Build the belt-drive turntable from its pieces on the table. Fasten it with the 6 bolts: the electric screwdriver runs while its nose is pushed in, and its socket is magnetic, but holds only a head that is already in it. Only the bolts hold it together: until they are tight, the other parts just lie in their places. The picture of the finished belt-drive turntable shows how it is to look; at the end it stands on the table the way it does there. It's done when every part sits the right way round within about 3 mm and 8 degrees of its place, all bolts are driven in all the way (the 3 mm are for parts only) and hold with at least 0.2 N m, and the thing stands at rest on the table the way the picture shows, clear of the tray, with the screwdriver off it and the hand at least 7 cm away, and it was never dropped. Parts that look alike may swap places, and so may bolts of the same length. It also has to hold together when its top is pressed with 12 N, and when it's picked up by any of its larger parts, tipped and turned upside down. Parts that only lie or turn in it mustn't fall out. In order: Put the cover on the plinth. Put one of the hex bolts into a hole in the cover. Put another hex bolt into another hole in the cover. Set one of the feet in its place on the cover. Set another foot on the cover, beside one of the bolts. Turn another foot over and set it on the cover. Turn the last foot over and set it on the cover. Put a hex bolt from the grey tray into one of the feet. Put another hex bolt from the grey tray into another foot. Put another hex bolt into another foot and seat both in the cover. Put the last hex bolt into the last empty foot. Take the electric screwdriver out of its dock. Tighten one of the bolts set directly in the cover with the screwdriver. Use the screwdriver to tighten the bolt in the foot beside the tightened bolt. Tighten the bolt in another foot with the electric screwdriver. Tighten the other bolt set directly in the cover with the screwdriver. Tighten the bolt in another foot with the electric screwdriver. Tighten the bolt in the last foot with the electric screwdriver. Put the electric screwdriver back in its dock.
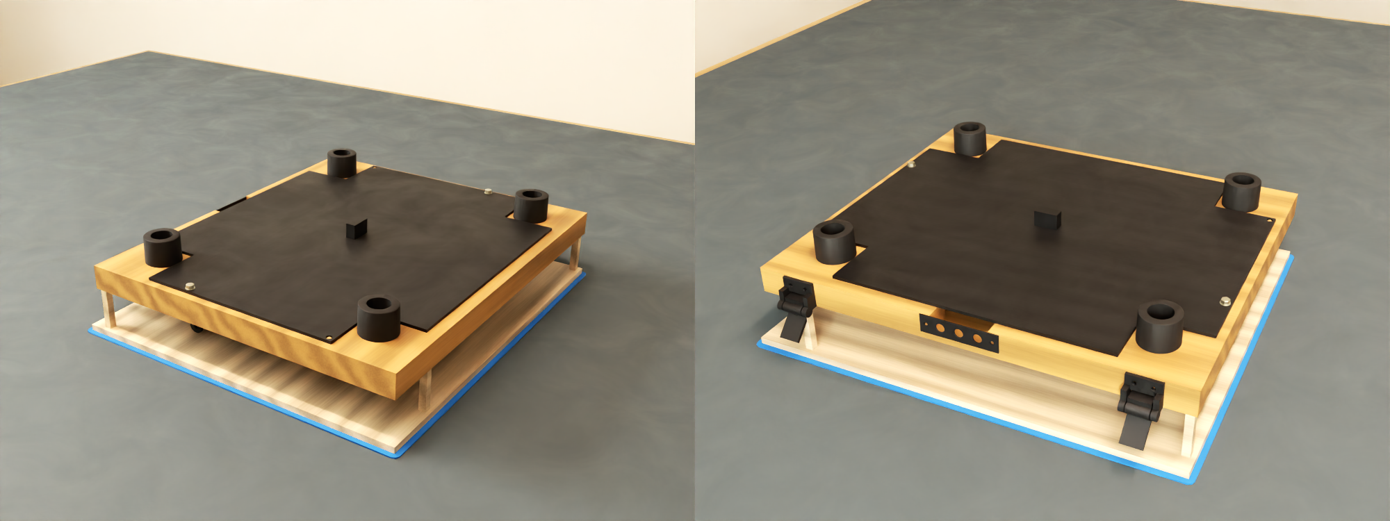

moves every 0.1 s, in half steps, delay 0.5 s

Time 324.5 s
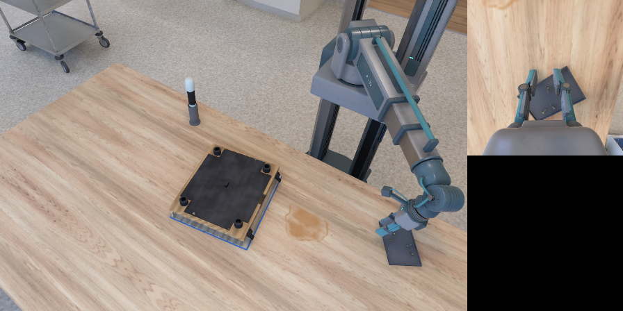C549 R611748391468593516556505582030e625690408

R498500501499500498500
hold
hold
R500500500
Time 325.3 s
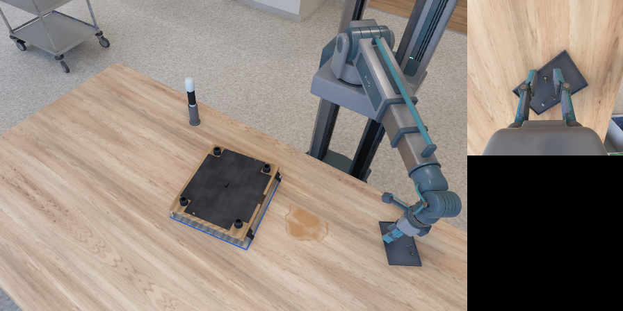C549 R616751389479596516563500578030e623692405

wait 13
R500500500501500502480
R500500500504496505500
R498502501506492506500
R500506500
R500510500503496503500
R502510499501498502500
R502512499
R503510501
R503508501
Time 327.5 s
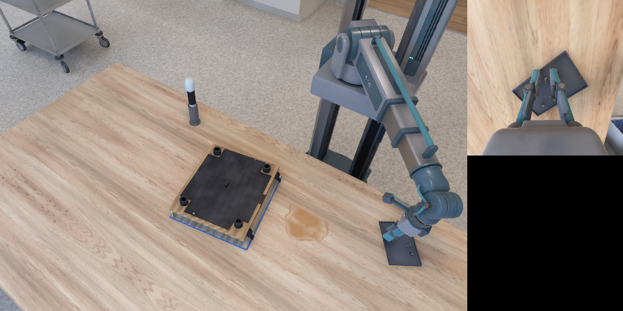C549 R615751389477596518561500579010e624693404

R502506499
R500506500
R500506500
R500506500
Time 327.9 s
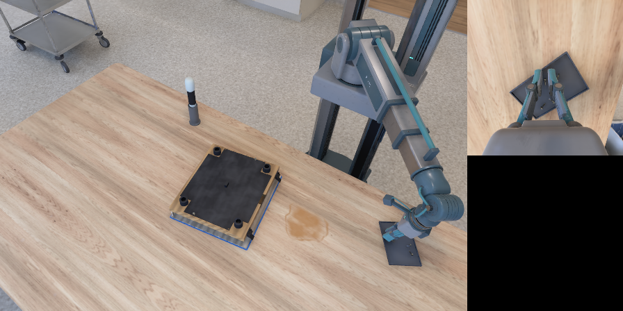C549 R616753389475595518560500580010e625695403

hold
R499502498
R497502499
R498504501
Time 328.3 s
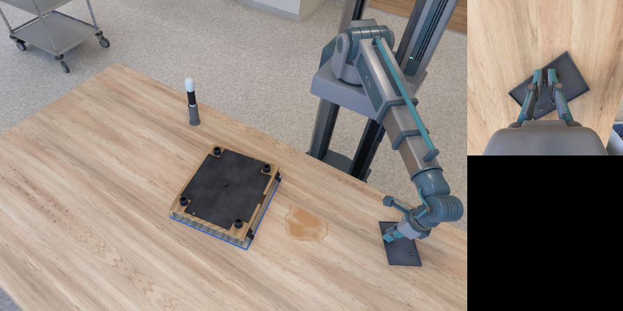C549 R616754389475595518559500580010e625696403

R500504500
R500500500
hold
hold
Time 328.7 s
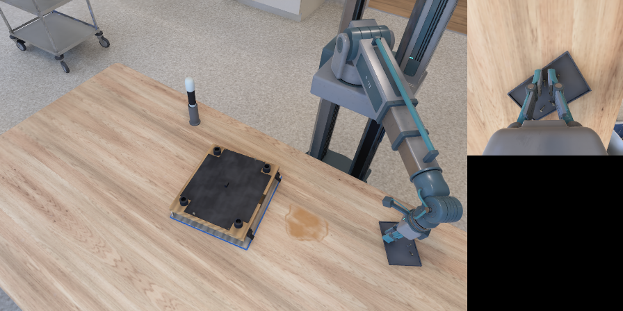C549 R616755389475595518559500580010e625696403

hold
hold
hold
hold
R500502500
R500504500
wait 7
R500504500500500500495
R500504500500500500495
R500504500500500500495
hold
hold
hold
hold
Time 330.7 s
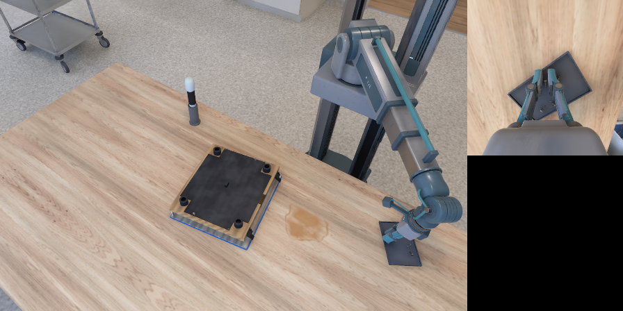C549 R616755389475595518559500580010e625697403

hold
hold
hold
hold
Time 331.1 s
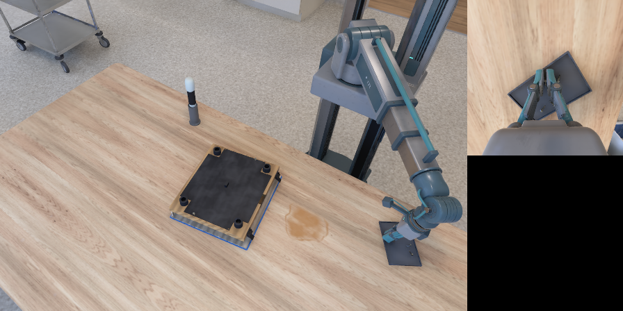C549 R616755389475595518559500580005e625697403

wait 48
R500502500
R501488502499498504500
R497472503500494511500
R473458520499488522500
R442456538501486532500
R414462557502488535500
R400468566505492537500
R396470570509494537500
R394468570512494538500
R392468567513494542500
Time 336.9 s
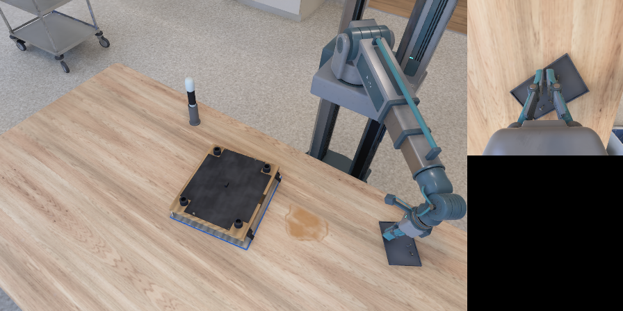C549 R615752390469594517557504582005e627694405

R392470565516494543500
R393470562518496543500
R397470561519498542500
R396468559521500541500
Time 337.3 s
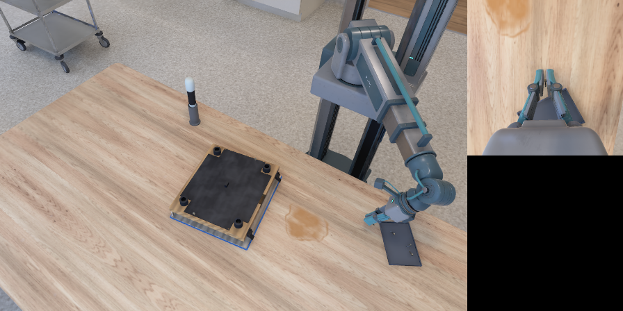C549 R598746401449585517550513586005e623693416

R395470562523502541500
R395470563526504542500
R398470565526506542500
R400468564527506539500
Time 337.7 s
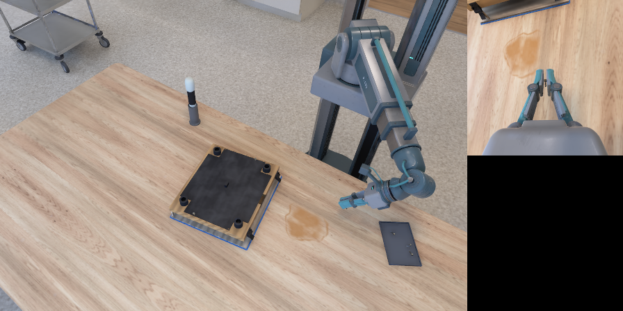C549 R579740412430568521543516589005e617696424

R400468564529508538500
R400468566530510536500
R401470568532512535500
R409472561529514532500
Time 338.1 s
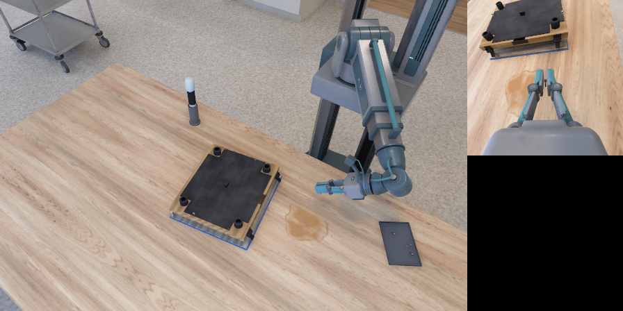C549 R561735423416546530540515590005e608701430

R419476553527514528500
R435482538521512522500
R451488528516508515500
R468492518510506509500
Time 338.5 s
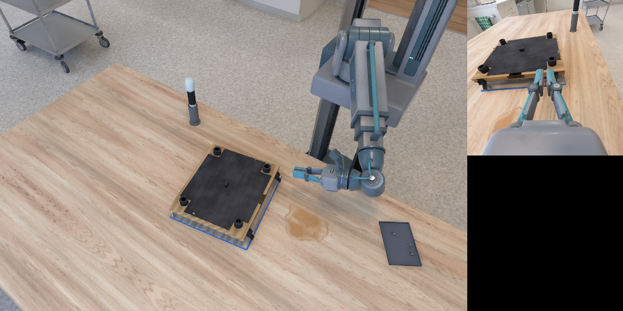C549 R543729434410521539541509591005e597708435

R481496513506504506500
R489498506
hold
R498500501
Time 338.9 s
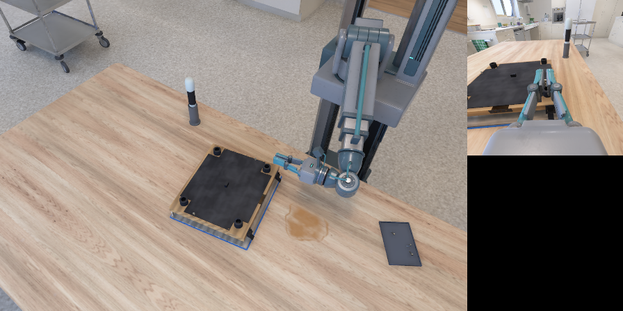C549 R529725444412498547547502588005e585715439

hold
hold
hold
hold
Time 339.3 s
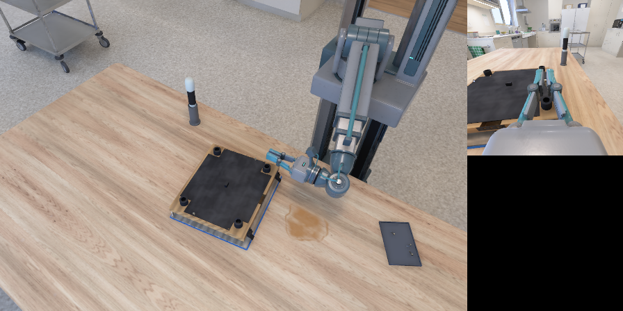C549 R524724447414492550550500587005e580717440

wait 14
R500510500
R500526500
R499542498
R501552497
R502548499
R501538502
R501524502
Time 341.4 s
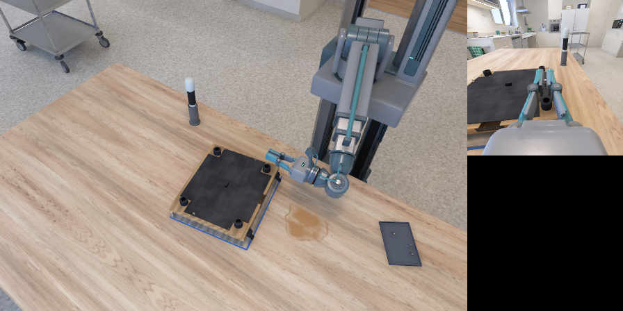C549 R524724447414492550550500587005e580718440

hold
R500504500
hold
hold
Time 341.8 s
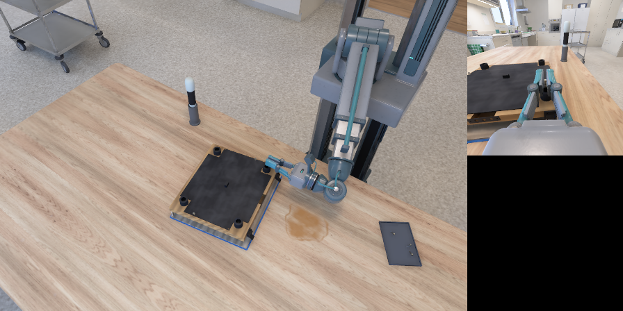C549 R524733447414491550550500587005e580724439

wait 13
R500502500
R499504503
R499506503
R499508503
R498510501
R499510498
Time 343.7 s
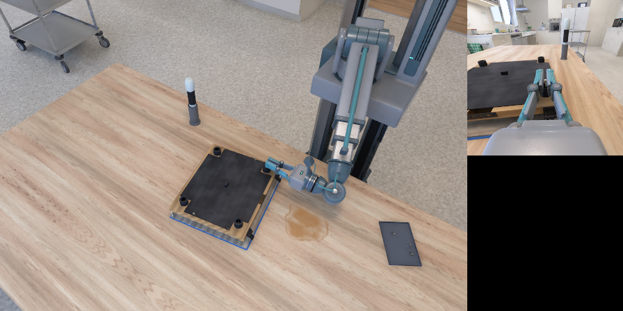C549 R524735447414492550550500587005e580727439

R499508498
R500506500
R500504500
R500504500
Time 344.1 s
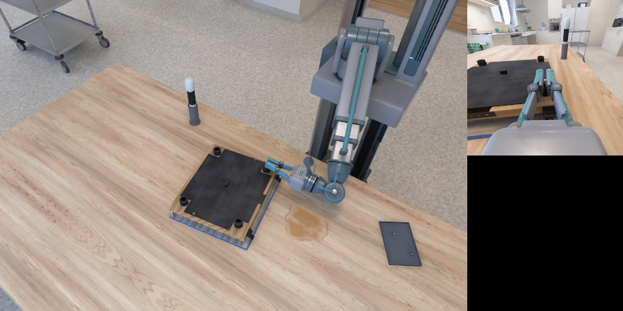C549 R524736447414492550550500587005e580727439

hold
R498502501
hold
R500502500
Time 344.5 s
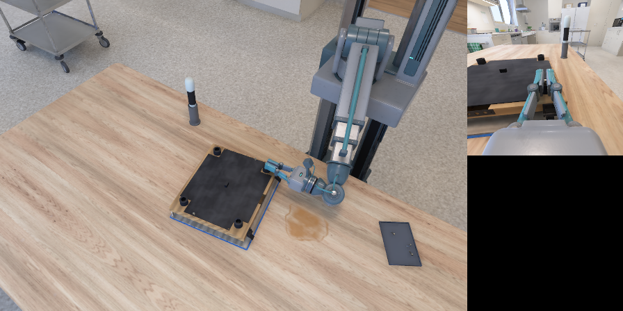C549 R524737447414492550550500587005e580729439

hold
R500504500
R500500500
hold
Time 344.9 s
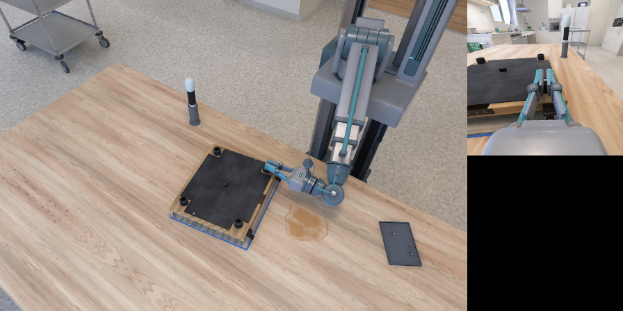C549 R524738447414492550550500587005e579729439

hold
hold
hold
hold
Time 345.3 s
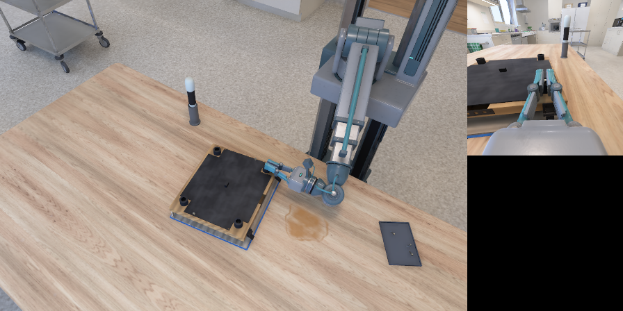C549 R524738447414491550550500587005e579729439

hold
hold
hold
hold
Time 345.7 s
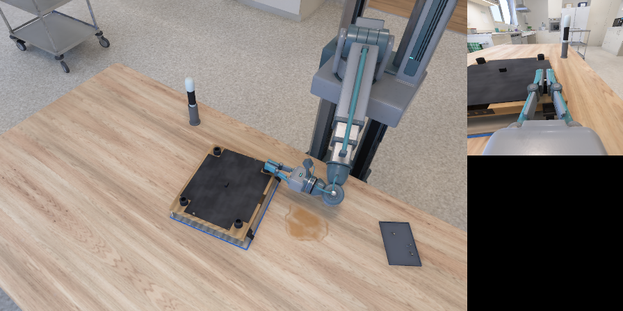C549 R524738447414492550550500587005e579729439

hold
hold
hold
R498498501
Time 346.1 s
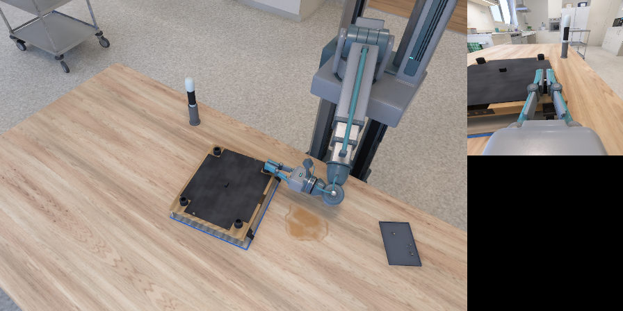C549 R524738447414492550550500587005e579729439

hold
hold
hold
hold
hold
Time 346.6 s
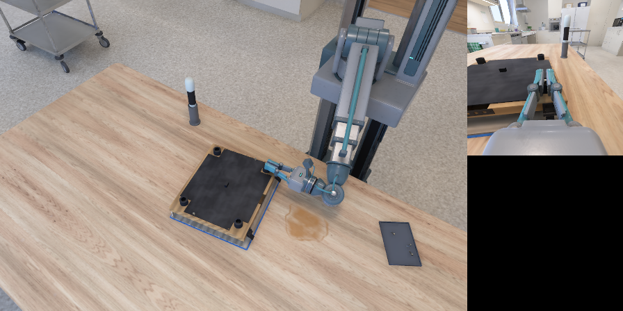C549 R524738447414492550550500587005e579729439

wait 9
R502500499499500498500
hold
hold
hold
hold
hold
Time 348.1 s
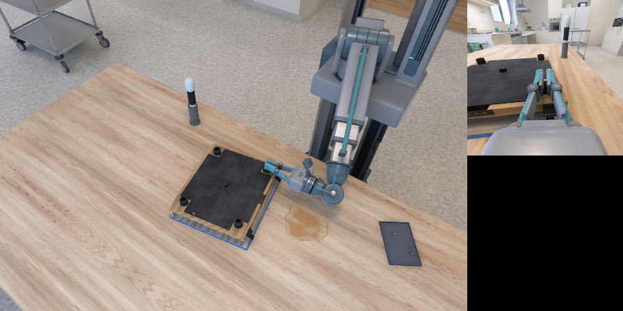C549 R524737447414492550550500587005e579729439

hold
hold
hold
hold
hold
hold
R500500500500500500505
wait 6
